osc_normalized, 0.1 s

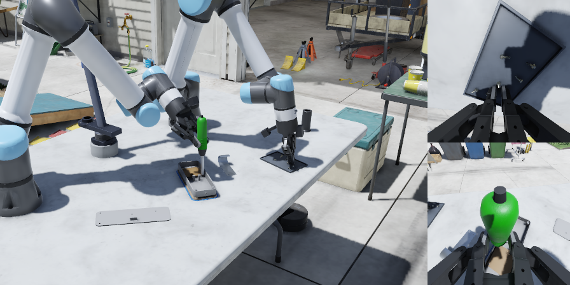R 401 45 143, 79 -12 -60, -15 -99 1, 31. L 606 326 30, 19 5 -98, -22 97 0, 8. Camera 1243 -1134 758, -51 76 -40, 83 56 2

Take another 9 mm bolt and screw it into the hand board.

[0.000, -0.001, 0.008, 0.005, -0.002, 0.012, 0.49, 0.000, 0.000, 0.000, 0.000, 0.000, 0.000, 0.79]
